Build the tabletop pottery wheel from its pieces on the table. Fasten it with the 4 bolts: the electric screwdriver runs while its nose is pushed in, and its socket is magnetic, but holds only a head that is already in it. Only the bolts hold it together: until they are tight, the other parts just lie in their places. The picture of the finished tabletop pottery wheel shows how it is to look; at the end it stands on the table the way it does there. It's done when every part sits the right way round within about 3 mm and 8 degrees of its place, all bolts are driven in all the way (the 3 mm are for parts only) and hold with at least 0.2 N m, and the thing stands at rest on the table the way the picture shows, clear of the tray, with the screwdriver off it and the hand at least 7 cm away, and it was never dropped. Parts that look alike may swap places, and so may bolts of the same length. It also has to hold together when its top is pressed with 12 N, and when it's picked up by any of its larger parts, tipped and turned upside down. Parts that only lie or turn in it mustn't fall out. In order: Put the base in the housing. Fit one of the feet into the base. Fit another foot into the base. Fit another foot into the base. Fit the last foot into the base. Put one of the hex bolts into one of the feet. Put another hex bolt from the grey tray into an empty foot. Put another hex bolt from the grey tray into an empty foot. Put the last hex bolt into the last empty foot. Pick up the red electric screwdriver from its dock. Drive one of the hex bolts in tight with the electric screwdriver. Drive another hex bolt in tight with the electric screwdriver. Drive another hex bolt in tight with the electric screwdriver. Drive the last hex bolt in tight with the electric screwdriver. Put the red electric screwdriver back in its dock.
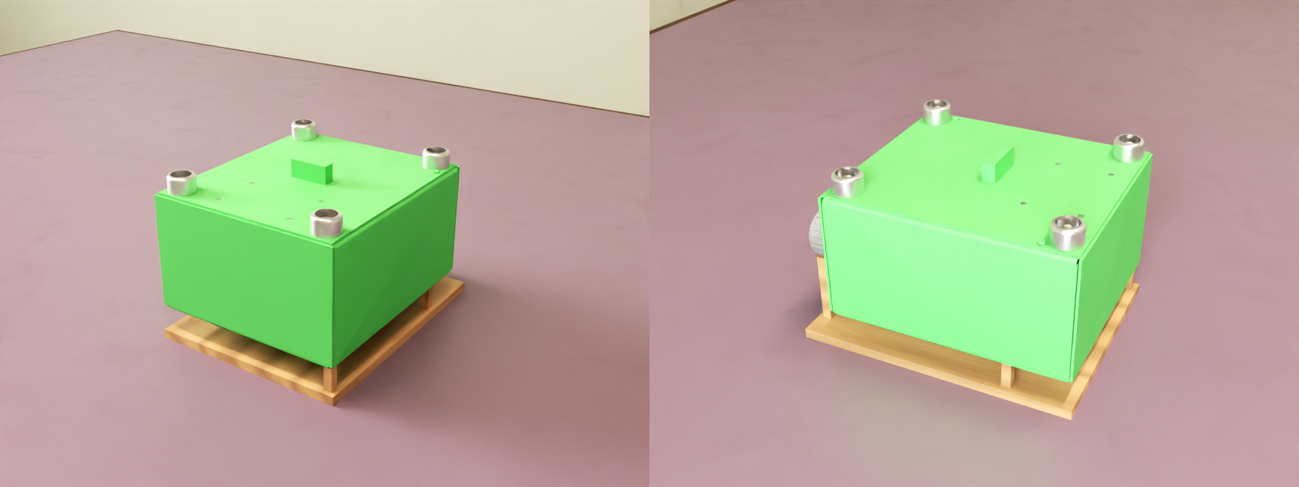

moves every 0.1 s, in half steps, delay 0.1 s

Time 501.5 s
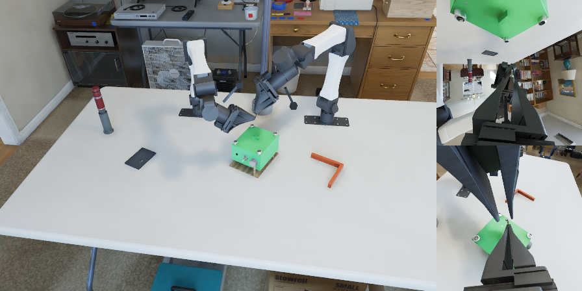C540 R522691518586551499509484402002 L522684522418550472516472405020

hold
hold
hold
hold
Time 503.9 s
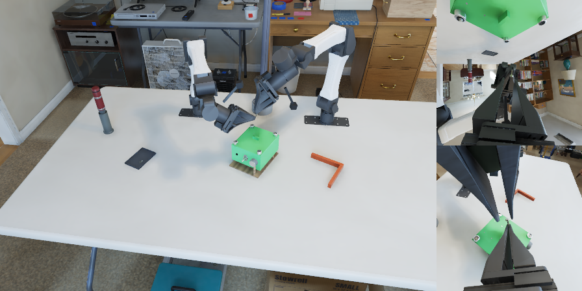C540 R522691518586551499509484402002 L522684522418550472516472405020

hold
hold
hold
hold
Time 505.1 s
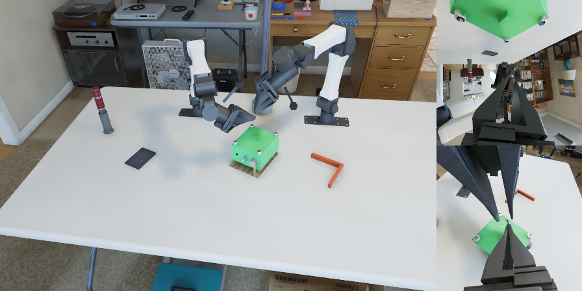C540 R522691518586551499509484402002 L522684522418550472516472405020

hold
hold
hold
hold
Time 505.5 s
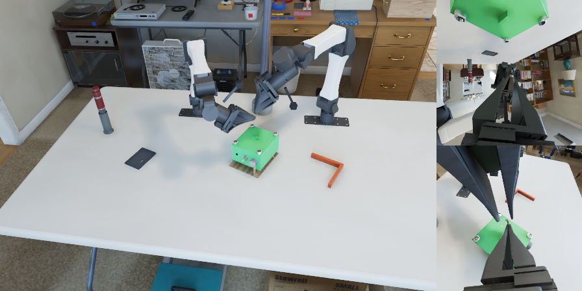C540 R522691518586551499509484402002 L522684522418550472516472405020

hold
hold
hold
hold
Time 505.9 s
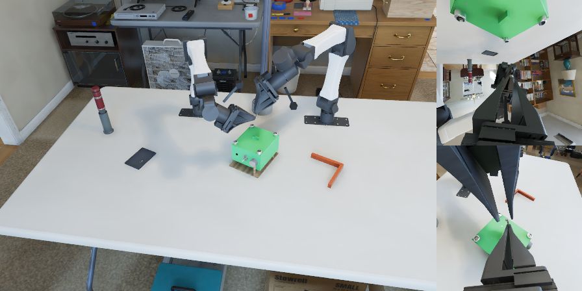C540 R522691518586551499509484402002 L522684522418550472516472405020

hold
hold
hold
hold
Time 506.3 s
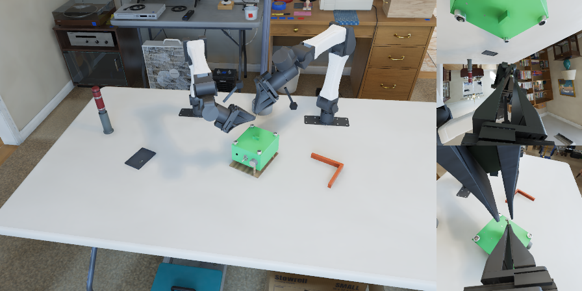C540 R522691518586551499509484402002 L522684522418550472516472405020

hold
hold
L500508498502498500500
L500512494506492498500
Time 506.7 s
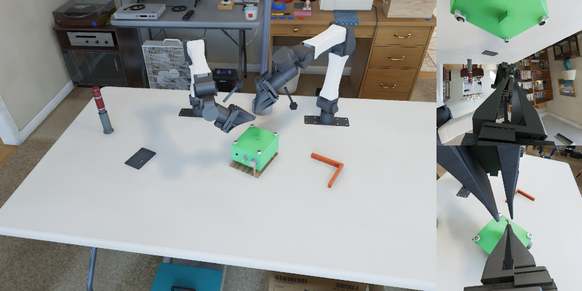C540 R522691518586551499509484402002 L522684522418550472516472405020

L497514492508490497500
L499516490508488497500
L500512494
hold
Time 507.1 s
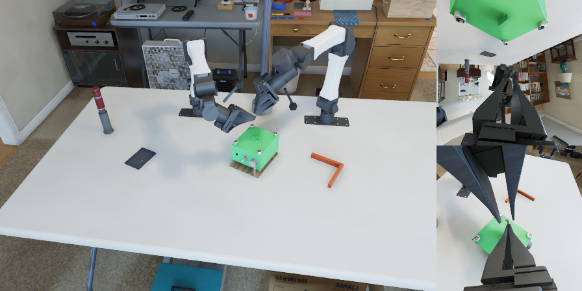C540 R522691518586551499509484402002 L522686521420551470520475405020

L498506498502498498487
hold
hold
L500504498502498500497
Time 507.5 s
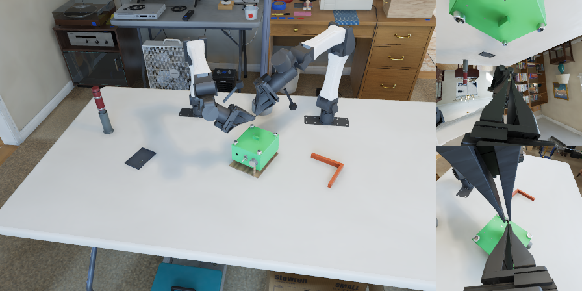C540 R522691518586551499509484402002 L523686521420552469521476405006

hold
L498502498
L498502498500500500506
hold
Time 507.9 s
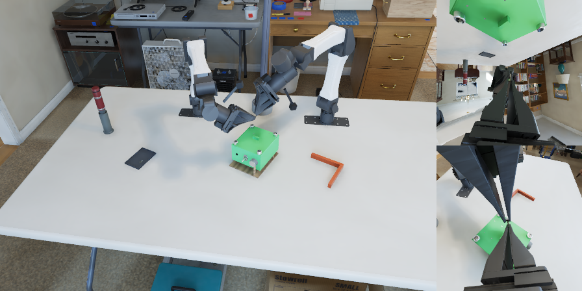C540 R522691518586551499509484402002 L523686521420552469521476405006

hold
hold
hold
hold
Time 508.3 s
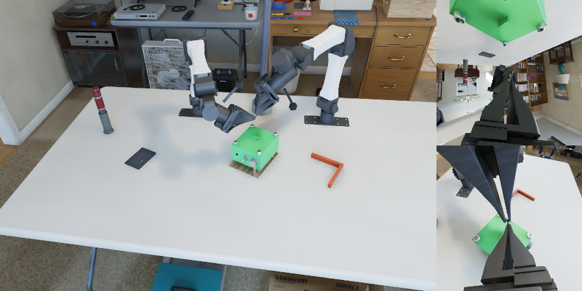C540 R522691518586551499509484402002 L523686521420552469521476405006

hold
hold
hold
hold
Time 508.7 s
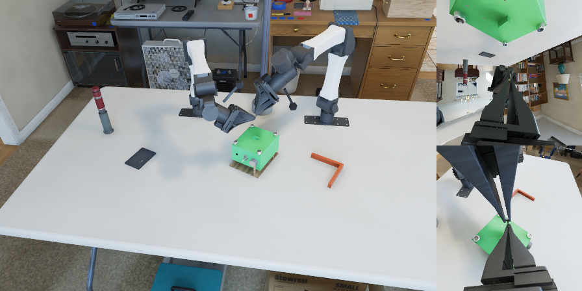C540 R522691518586551499509484402002 L523686521420552469521476405006

hold
hold
hold
hold
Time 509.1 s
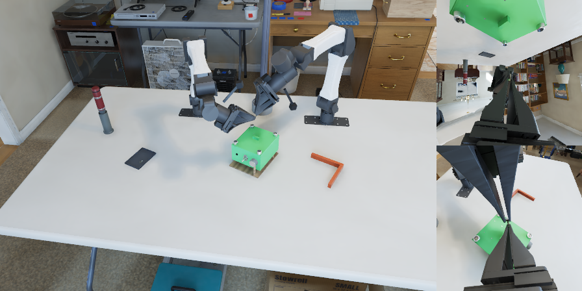C540 R522691518586551499509484402002 L523686521420552469521476405006

hold
hold
hold
hold
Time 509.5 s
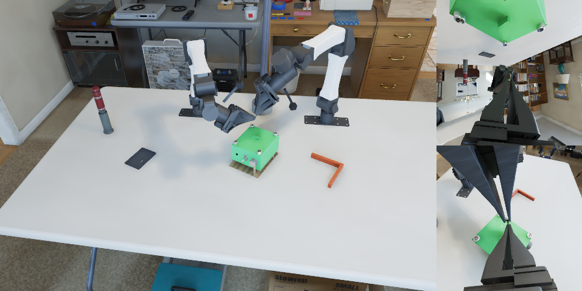C540 R522691518586551499509484402002 L523686521420552469521476405006

hold
hold
hold
hold
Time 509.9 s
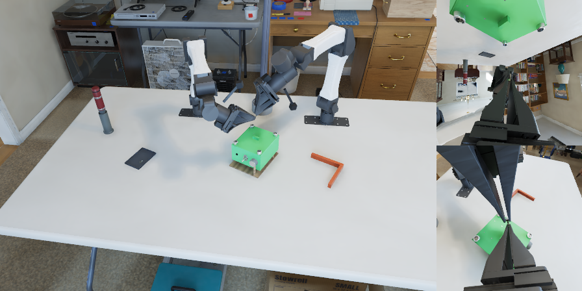C540 R522691518586551499509484402002 L523686521420552469521476405006

hold
hold
hold
hold
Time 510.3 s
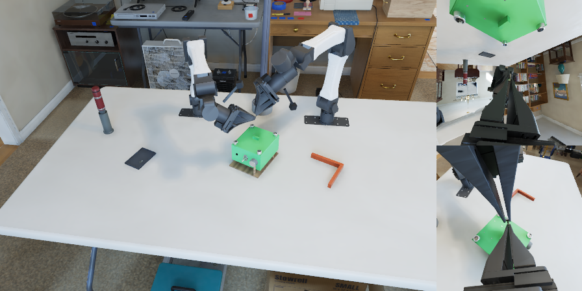C540 R522691518586551499509484402002 L523686521420552469521476405006

hold
hold
hold
hold
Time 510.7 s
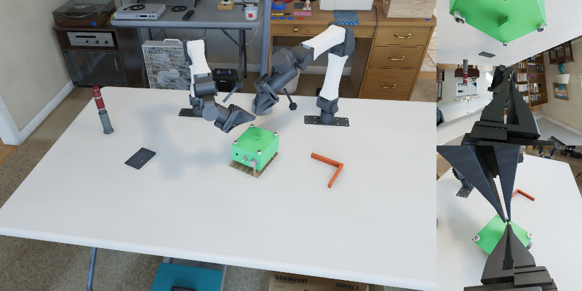C540 R522691518586551499509484402002 L523686521420552469521476405006

hold
hold
hold
hold
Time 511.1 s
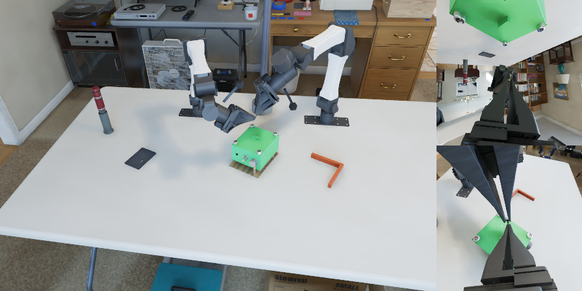C540 R522691518586551499509484402002 L523686521420552469521476405006

hold
hold
hold
hold
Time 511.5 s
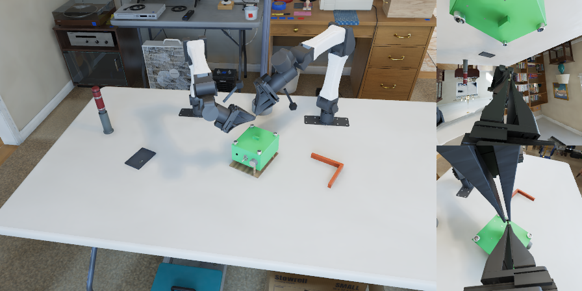C540 R522691518586551499509484402002 L523686521420552469521476405006

hold
hold
hold
hold
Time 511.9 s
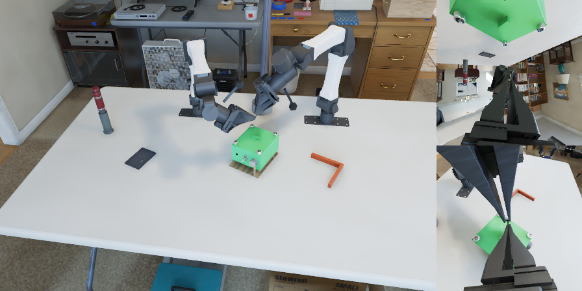C540 R522691518586551499509484402002 L523686521420552469521476405006

hold
hold
hold
hold
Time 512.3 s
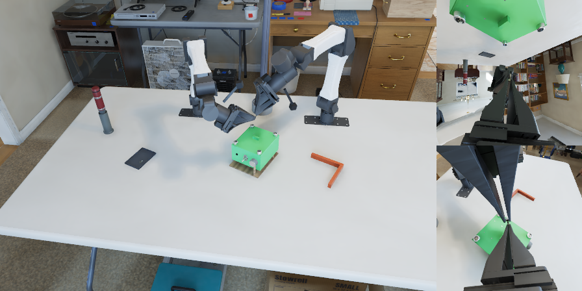C540 R522691518586551499509484402002 L523686521420552469521476405006

hold
hold
hold
hold
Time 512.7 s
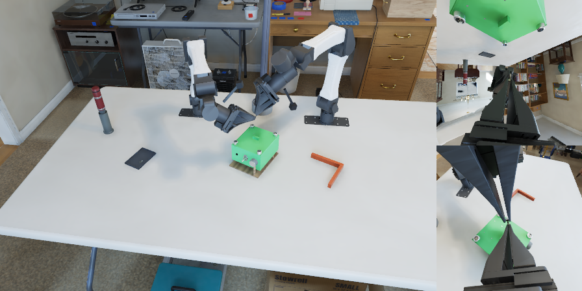C540 R522691518586551499509484402002 L523686521420552469521476405006

hold
hold
hold
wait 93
R502496502498500500515 L498500498
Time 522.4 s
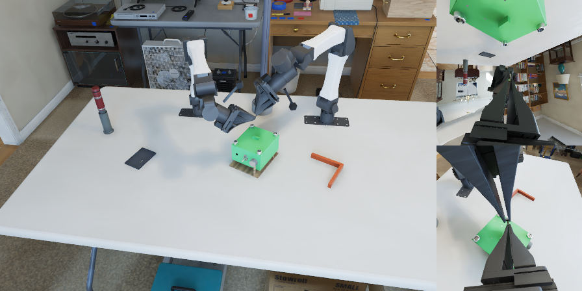C540 R522691518586551499509484402002 L523686521420552469521476405006

R502500498500500500513 L498498500
R502500496 L498496500
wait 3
R492496495500500498500
R475486492500502498500
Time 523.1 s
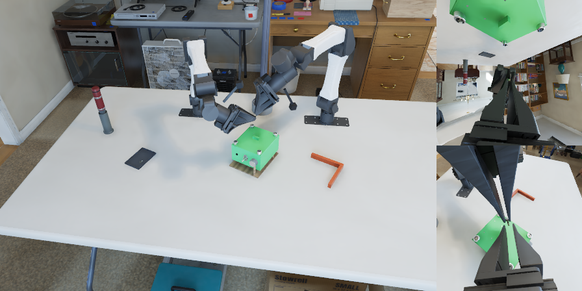C540 R522691518586551499509484402015 L523686521420552469521476405006

R447480494492502503496 L504488500
R409482495481502511500 L514472501498500498500
R384500499472500522500 L515486487503502488500
R374528503466498531500 L511528461510502471500
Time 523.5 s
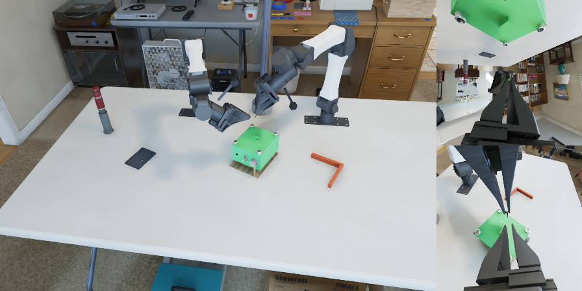C540 R514689517585553496508480402011 L523685521420552469521476405006

R372548508467496537500 L503572434519504456500
R374558507469492538500 L496602418524504448500
R376560507471490540500 L496608420528506450500
R378556505473488542500 L501598430527506456500
